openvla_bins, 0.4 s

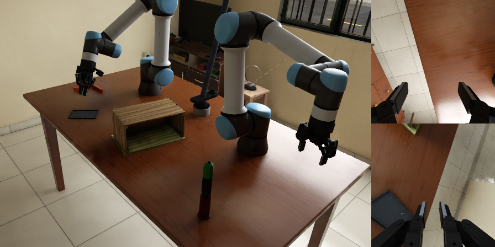R -515 -167 1637, -18 98 0, -37 -7 -93, 23. L 429 106 1105, -4 87 50, -50 -45 74, 84. Camera 1638, 4 -87 -49

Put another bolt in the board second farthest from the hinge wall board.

114 135 150 96 206 142 71 128 128 128 128 128 128 250
